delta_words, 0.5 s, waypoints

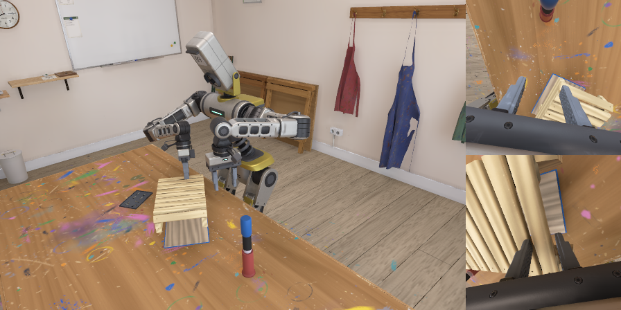R -244 691 1301, 4 95 -31, -11 32 94, 37. L -61 580 1012, 0 100 0, -94 0 -33, 54. Base. Camera 868, -3 42 91, 100 6 0

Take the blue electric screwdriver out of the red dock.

R right 0 L right 50 down 4 near 93 ccw 37 open 4 B500500500
